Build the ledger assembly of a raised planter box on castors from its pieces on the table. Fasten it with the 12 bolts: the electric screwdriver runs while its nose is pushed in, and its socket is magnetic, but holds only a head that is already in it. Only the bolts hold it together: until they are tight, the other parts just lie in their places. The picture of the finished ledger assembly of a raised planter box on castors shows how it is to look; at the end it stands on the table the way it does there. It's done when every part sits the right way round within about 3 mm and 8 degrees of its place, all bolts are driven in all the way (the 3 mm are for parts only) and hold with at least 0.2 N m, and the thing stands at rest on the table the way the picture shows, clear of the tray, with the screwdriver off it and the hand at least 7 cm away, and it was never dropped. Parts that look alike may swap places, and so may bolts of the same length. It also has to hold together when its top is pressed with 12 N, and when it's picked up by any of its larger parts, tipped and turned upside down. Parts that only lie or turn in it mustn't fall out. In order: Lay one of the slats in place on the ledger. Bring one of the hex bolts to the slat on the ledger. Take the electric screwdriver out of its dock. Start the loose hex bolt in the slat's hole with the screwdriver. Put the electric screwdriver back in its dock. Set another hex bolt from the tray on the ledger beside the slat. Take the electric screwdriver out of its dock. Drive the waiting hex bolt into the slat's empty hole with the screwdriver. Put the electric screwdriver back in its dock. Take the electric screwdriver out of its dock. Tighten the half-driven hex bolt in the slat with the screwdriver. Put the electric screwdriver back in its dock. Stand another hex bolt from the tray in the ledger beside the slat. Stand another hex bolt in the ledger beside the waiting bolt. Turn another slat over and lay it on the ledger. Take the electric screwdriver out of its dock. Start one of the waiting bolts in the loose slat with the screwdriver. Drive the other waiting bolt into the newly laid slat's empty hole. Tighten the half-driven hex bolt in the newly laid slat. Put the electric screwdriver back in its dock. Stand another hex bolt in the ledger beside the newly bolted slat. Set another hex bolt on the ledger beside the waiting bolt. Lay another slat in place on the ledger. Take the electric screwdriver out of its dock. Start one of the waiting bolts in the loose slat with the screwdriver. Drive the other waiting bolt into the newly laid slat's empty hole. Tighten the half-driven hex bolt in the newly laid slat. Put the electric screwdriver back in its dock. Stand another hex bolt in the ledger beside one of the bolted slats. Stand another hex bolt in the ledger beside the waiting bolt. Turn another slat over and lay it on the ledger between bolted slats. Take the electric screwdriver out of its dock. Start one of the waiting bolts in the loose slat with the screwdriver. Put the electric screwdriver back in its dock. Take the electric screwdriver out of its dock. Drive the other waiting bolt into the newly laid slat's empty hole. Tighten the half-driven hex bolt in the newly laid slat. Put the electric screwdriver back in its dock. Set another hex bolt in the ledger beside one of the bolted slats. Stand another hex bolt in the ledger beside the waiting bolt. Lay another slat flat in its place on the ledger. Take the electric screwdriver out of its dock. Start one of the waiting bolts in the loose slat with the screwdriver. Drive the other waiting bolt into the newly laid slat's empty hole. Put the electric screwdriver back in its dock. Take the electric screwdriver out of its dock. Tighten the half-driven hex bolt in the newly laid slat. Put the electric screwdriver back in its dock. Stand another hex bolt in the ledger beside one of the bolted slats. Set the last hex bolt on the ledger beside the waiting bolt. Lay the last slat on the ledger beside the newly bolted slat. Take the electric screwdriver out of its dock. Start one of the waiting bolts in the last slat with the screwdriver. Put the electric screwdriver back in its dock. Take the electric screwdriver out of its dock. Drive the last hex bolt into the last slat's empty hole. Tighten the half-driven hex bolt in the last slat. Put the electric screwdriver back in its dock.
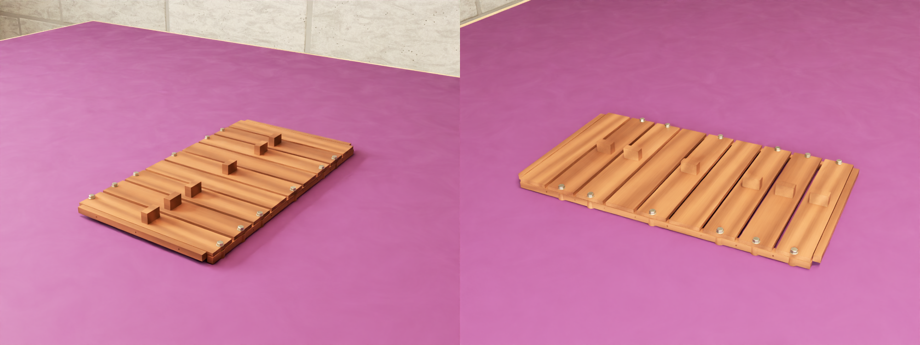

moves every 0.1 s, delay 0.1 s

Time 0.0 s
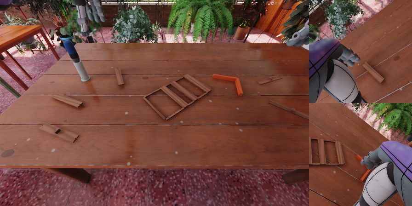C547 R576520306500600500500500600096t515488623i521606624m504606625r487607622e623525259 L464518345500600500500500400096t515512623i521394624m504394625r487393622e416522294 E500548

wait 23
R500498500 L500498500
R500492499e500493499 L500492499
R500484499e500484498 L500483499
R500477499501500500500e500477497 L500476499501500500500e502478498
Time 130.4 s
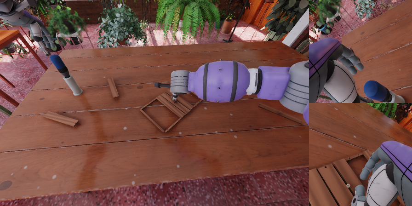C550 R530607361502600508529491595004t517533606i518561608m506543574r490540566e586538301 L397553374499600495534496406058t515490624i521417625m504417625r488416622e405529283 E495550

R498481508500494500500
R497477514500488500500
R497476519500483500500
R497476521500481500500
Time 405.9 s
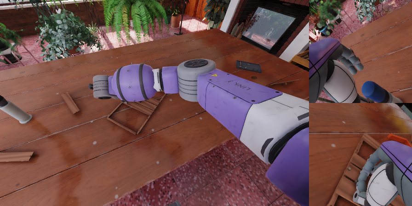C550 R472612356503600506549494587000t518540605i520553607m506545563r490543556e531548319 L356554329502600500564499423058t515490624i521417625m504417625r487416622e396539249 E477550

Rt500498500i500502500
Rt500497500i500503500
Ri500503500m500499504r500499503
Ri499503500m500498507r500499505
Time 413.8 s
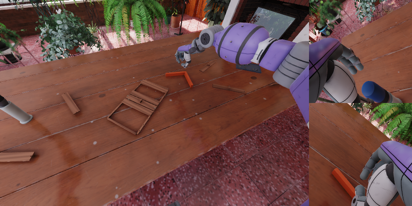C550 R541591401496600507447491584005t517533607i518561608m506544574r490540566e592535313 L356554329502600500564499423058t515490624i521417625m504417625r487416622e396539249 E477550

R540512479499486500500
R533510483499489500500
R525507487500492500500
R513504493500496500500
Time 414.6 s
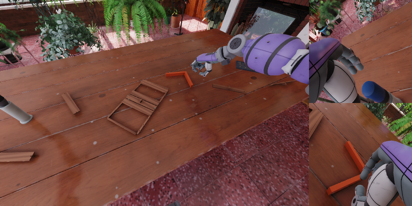C550 R562596390494600507429491570005t517533607i518561608m506544574r490540566e604536303 L356554329502600500564499423058t515490624i521417625m504417625r487416622e396539249 E477550

B500499500
B500497500
B500494500
B500491500
B500488501
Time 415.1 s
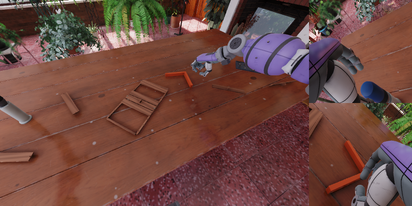C550 R562596390494600507429491570005t517533607i518561608m506544574r490540566e604536303 L356554329502600500564499423058t515490624i521417625m504417625r487416622e396539249 E477550

B500484501
B500481501
B500479500
B500477500
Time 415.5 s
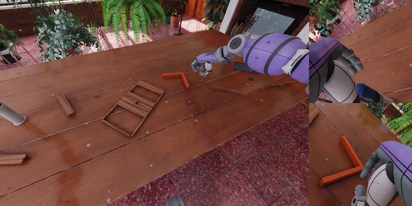C550 R562596390494600507429491570005t517533607i518561608m506544574r490540566e605536304 L356554329502600500564499423058t515490624i521417625m504417625r487416622e397539250 E477550

B499474501
B499472501
B500470501
B500468501
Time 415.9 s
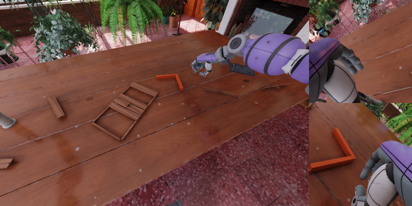C550 R562596390494600507429491570005t517533607i518561608m506544574r490540566e604536303 L356554329502600500564499423058t515490624i521417625m504417625r487416622e396539249 E477550

B500466501
B500464501
B500464501
B499462501
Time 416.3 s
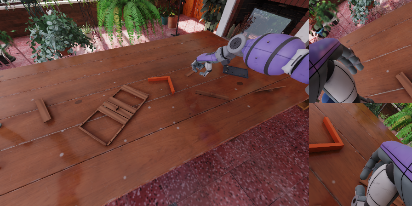C550 R562596390494600507429491570005t517533607i518561608m506544574r490540566e604536303 L356554329502600500564499423058t515490624i521417625m504417625r487416622e396539249 E477550

B499462501
B500461501
B500460502
B500460502
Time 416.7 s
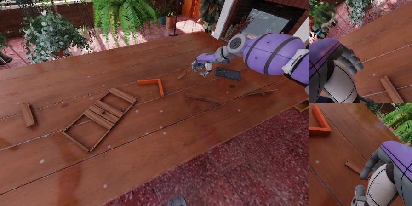C550 R562596391494600507429491570005t517533607i518561608m506544574r490540566e604536303 L356554329502600500564499423058t515490624i521417625m504417625r487416622e396539249 E477550

B500460501
B500460501
B499461501
B499462501
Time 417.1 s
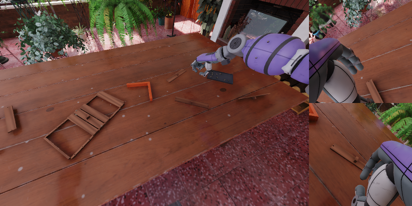C550 R562596390494600507429491570005t517533607i518561608m506544574r490540566e604536303 L356554329502600500564499423058t515490624i521417625m504417625r487416622e396539249 E477550

B500463501
B500465501
B500466501
B500467501
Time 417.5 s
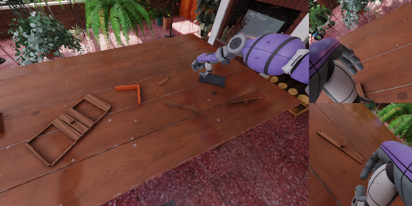C550 R562596390494600507429491570005t517533607i518561608m506544574r490540566e605536304 L356554329502600500564499423058t515490624i521417625m504417625r487416622e398539250 E477550

B500470501
B500472501
B500474501
B499475501
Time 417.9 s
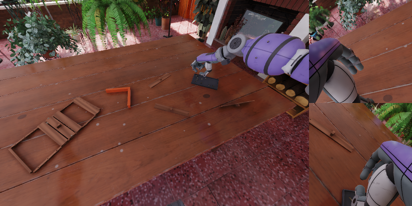C550 R561596390494600507429491570005t517533607i518561608m506544574r490540566e604536303 L355554329502600500564499423058t515490624i521417625m504417625r487416622e396539249 E477550

B499478501
B500482501
B500485500
B500487500
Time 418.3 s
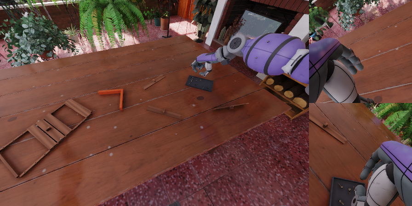C550 R561596390494600507429491570005t517533607i518561608m506544574r490540566e603536303 L355554329502600500564499423058t515490624i521417625m504417625r487416622e396539249 E477550

B500490500
B500493500
hold
hold
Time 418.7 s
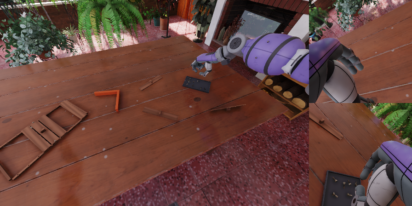C550 R561596390494600506429491570005t517533607i518561608m506544574r490540566e604536303 L355554329502600500564499423058t515490624i521417625m504417625r487416622e396539249 E477550

hold
hold
hold
hold
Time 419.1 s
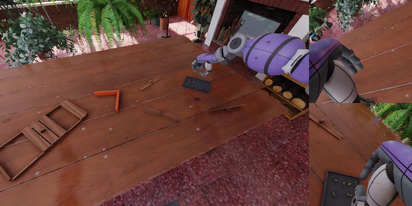C550 R562596390494600507429491570005t517533607i518561608m506544574r490540566e604536303 L356554329502600500564499423058t515490624i521417625m504417625r487416622e396539249 E477550

hold
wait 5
R500495500
R500492500
R501504500
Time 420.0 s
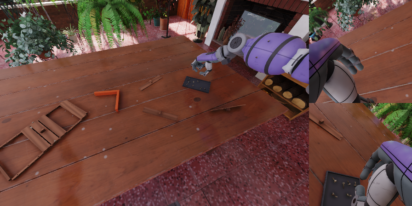C550 R562595390494600506429491570005t517533607i518561608m506544574r490540566e604536303 L356554329502600500564499423058t515490624i521417625m504417625r487416622e396539249 E477550

R501520500
R500530499
R500530499
R500525499
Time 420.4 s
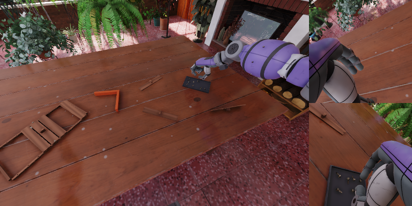C550 R562603390494600506429491570005t517533607i518561608m506544574r490540566e603539303 L356554329502600500564499423058t515490624i521417625m504417625r487416622e396539249 E477550

R501517499500501500500
R500509499
hold
hold
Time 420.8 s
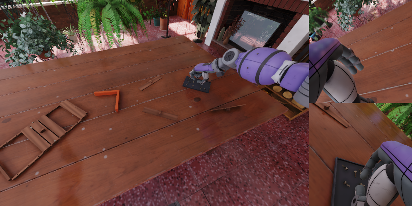C550 R562609390494600506430491571005t517533607i518561608m506544574r490540566e602542304 L356554329502600500564499423058t515490624i521417625m504417625r487416622e396539249 E477550

hold
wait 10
R499502499
R498503498500499500500
R497504498500498500500
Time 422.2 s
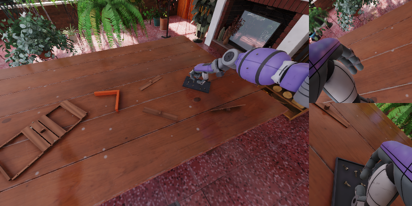C550 R562610390494600506430491571005t517533607i518561608m506544574r490540566e602542304 L356554329502600500564499423058t515490624i521417625m504417625r487416622e396539249 E477550

R497505498
R497505498500499500500
R496504498500499500500
R496504498500498501500
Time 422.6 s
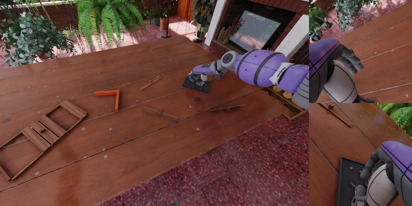C550 R560612389494600506428491569005t517533607i518561608m506544574r490540566e601543304 L356554329502600500564499423058t515490624i521417625m504417625r487416622e396539249 E477550

R497504498
R498505498500499500500
R498505498
R498505499
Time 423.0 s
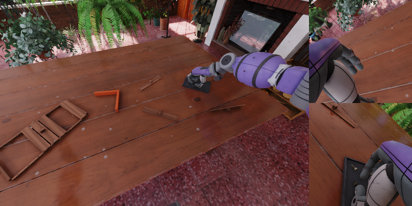C550 R559614388493600506427491568005t517533607i518561608m506544574r490540566e601544304 L356554329502600500564499423058t515490624i521417625m504417625r487416622e396539249 E477550

R499505500
R500506500
R501506500
R500500500
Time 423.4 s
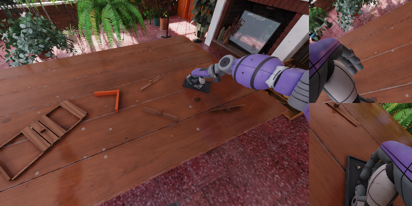C550 R559616388493600506427491568004t517533606i518561608m506544574r490540566e600545304 L356554329502600500564499423058t515490624i521417625m504417625r487416622e396539249 E477550

Rt500500501
hold
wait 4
R501500500
R502500500
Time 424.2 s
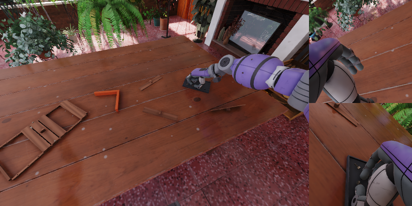C550 R559616388493600506427491568004t518533606i518561608m506544574r490540566e600545304 L356554329502600500564499423058t515490624i521417625m504417625r487416622e396539249 E477550

R502501500i500499500
R501503500t500502499i500497499m500500499r500500499
R500504500t501504498i501495498m500500497r500500497
hold
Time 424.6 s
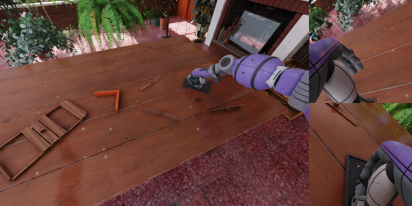C550 R559616388493600506427491568003t518534606i518560608m506543574r490540566e600545304 L356554329502600500564499423058t515490624i521417625m504417625r487416622e396539249 E477550

Rt500503500m500500497r500500497
Rt500501501m500500497r500500497
Rt500501501i500499500m500500497r500500497
Rt500501500i500498500m500500497r500500497
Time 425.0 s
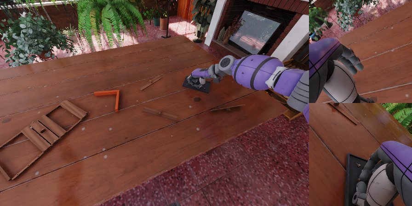C550 R559616388493600506427491568000t518538604i519556606m506543570r490540562e600545304 L356554329502600500564499423058t515490624i521417625m504417625r487416622e396539249 E477550

Rt500502500m500500497r500500497
Rt500501501m500500497
Rt500502500i500499500m500500497r500501498
Ri500498500m500501498
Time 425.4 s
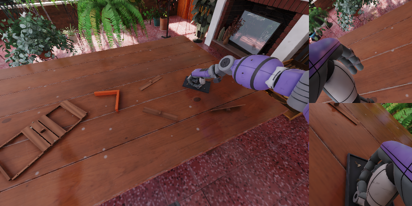C550 R559616388493600506427491568000t518540604i519555606m506544566r490540558e600546304 L356554329502600500564499423058t515490624i521417625m504417625r487416622e396539249 E477550

Rm500501498r500501499
Rt500502500r500501499
R500501500i500497499m500501499
R500500500r500501499
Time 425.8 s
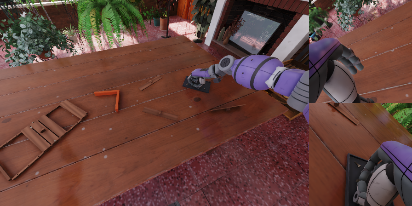C550 R559616388493600506427491568000t518540604i519555607m506545563r490542557e600546304 L356554329502600500564499423058t515490624i521417625m504417625r487416622e396539249 E477550

hold
R500499500t500503499
hold
R500498500
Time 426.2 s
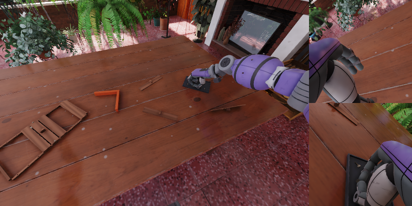C550 R559616388493600506427491568000t518540605i519554607m506545563r490543556e600545304 L356554329502600500564499423058t515490624i521417625m504417625r487416622e396539249 E477550

R500497501
hold
R500497501t501503499i501497499
R500496500
